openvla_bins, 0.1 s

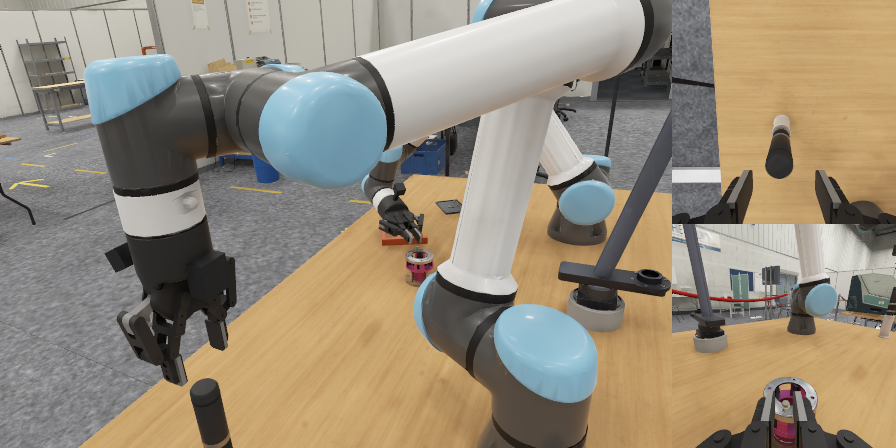R 193 28 1168, 28 51 -81, -96 14 -24, 16. L -151 135 498, 7 92 39, 49 -38 79, 56. Camera 586, -8 -92 -38

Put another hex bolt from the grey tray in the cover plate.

130 119 139 135 132 123 49 128 128 128 128 128 128 167
